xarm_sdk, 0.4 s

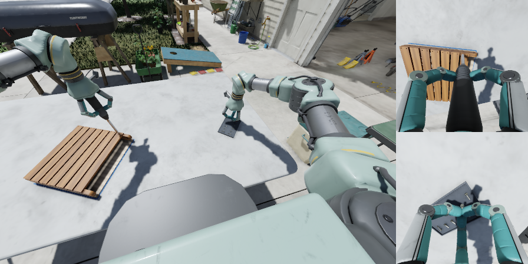R 596 -359 790, 0 0 -100, -29 -96 0, 0, tips 0 -8 132, 7 4 132, -7 4 132. L 624 274 970, 2 0 -100, 17 -99 0, 27, tips 0 24 132, 17 -9 133, -19 -10 133. Base. Head -15 50. Camera 102 -20 1352, 61 -16 -78, -26 -97 0
right.set_servo_cartesian([596.1, -359.0, 790.3, -180.0, 0.3, -17.1])
right.set_gripper_position(0)
right.move_thumb(0.0, -7.6, 132.5)
right.move_index(6.5, 4.3, 132.5)
right.move_middle(-7.1, 3.6, 132.2)
left.set_servo_cartesian([623.6, 273.5, 970.0, 179.8, -0.9, 9.8])
left.set_gripper_position(162)
left.move_thumb(0.0, 24.0, 132.0)
left.move_index(17.3, -8.8, 132.6)
left.move_middle(-18.8, -9.9, 132.8)
base.move(0.0, 0.0, 0.0)
head.move(-15.0, 50.5)

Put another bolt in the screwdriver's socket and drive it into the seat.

right.set_servo_cartesian([595.4, -358.5, 791.1, -180.0, 0.2, -17.1])
right.move_thumb(0.0, -5.0, 131.1)
right.move_index(0.6, -0.7, 127.5)
right.move_middle(-3.0, 2.0, 129.2)
left.set_servo_cartesian([625.9, 272.4, 972.2, 180.4, -0.3, 9.8])
left.set_gripper_position(73)
left.move_thumb(0.0, 9.0, 122.0)
left.move_index(3.1, 3.0, 121.6)
left.move_middle(-1.9, 2.9, 119.7)
base.move(0.0, -0.1, 0.0)
head.move(-14.9, 50.5)
